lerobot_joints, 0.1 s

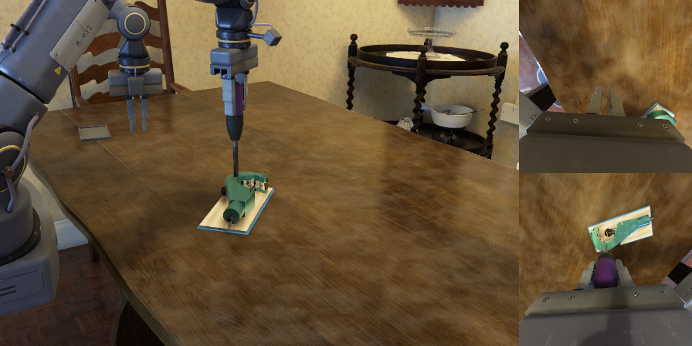R joints -28 51 -8 61 -13 77 86, 566 -24 193, 1 -1 -100, -86 -51 0, 35. L joints -34 30 -32 108 -6 48 80, 433 171 123, 0 -1 -100, 94 -34 0, 13. Torso joints 456. Base. Camera -16 -1023 511, 50 78 -37, 84 -54 1
{"right_j1.pos": -28.3, "right_j2.pos": 51.0, "right_j3.pos": -8.2, "right_j4.pos": 60.9, "right_j5.pos": -13.1, "right_j6.pos": 76.6, "right_j7.pos": 86.4, "right_grip.pos": 32, "left_j1.pos": -34.5, "left_j2.pos": 30.2, "left_j3.pos": -31.9, "left_j4.pos": 107.6, "left_j5.pos": -6.2, "left_j6.pos": 48.2, "left_j7.pos": 80.0, "left_grip.pos": 12, "t1.pos": 456.2, "forward.pos": 0.0, "left.pos": 0.0, "turn_left.pos": 0.0}

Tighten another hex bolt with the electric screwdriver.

{"right_j1.pos": -27.3, "right_j2.pos": 47.7, "right_j3.pos": -7.1, "right_j4.pos": 61.2, "right_j5.pos": -14.2, "right_j6.pos": 78.6, "right_j7.pos": 79.3, "right_grip.pos": 1, "left_j1.pos": -34.6, "left_j2.pos": 30.1, "left_j3.pos": -31.9, "left_j4.pos": 107.7, "left_j5.pos": -6.3, "left_j6.pos": 48.1, "left_j7.pos": 80.1, "left_grip.pos": 12, "t1.pos": 456.4, "forward.pos": 0.0, "left.pos": 0.0, "turn_left.pos": 0.0}
